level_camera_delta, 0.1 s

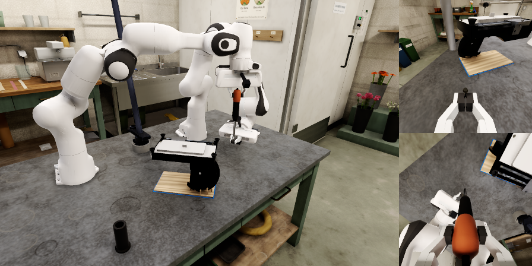R 170 265 1019, 0 100 -2, -98 0 -19, 34. L 181 520 1076, -47 22 -85, -87 1 49, 2. Camera 649, 1 41 91, 100 -2 0

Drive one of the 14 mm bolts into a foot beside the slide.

R503512534500485500466 L500500500500500500498
